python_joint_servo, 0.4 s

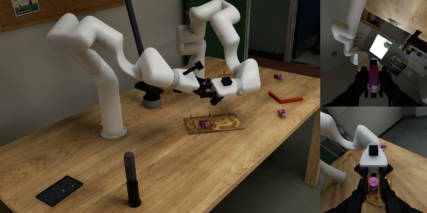R joints 60 -34 -45 154 72 34 -89, 421 -108 263, 24 89 -39, 79 -42 -46, 26. L joints 46 33 -29 116 98 108 -117, 411 -75 217, -43 -90 7, 79 -41 -46, 35. Camera 1227 -1187 815, -63 64 -44, 73 68 -6
right.servo_j([1.050, -0.599, -0.781, 2.689, 1.252, 0.591, -1.548])
right.gripper.move(0.026)
left.servo_j([0.801, 0.570, -0.501, 2.024, 1.706, 1.891, -2.044])
left.gripper.move(0.035)

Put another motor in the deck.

right.servo_j([1.032, -0.610, -0.777, 2.694, 1.230, 0.598, -1.534])
right.gripper.move(0.033)
left.gripper.move(0.000)
